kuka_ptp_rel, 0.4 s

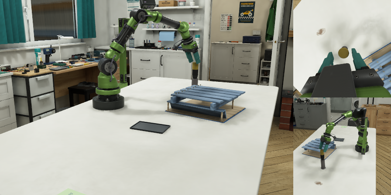R joints -47 29 11 78 -23 56 -10, 330 466 211, 24 34 -91, 82 -57 0, 60. Camera 847 -1303 430, -42 88 -24, 90 43 0

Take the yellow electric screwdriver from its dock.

PTP_REL {A1 -0.03, A2 0.69, A3 0.01, A4 0.37, A5 0.10, A6 -1.24, A7 0.58}
